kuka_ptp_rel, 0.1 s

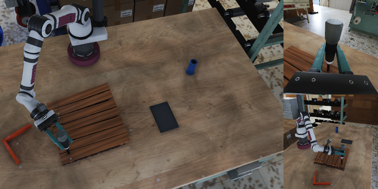R joints 40 54 90 78 74 17, 552 -182 167, 85 43 -29, 45 -89 0, 29. Camera 1003 -117 1210, -47 24 -85, 32 94 8

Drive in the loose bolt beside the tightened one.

GRIP(0.0)
